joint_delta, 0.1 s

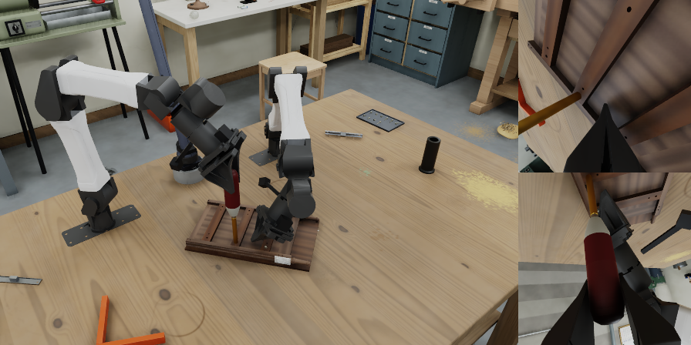R joints 39 -7 101 40 90 0, 357 -63 204, 56 44 -70, -62 78 0, 35. L joints 33 37 83 44 57 11, 374 -21 32, -10 -59 -80, 41 71 -57, 0. Camera 1027 -464 782, -67 47 -58, 59 81 -2

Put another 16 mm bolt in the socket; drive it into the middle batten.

R500500500500500500495
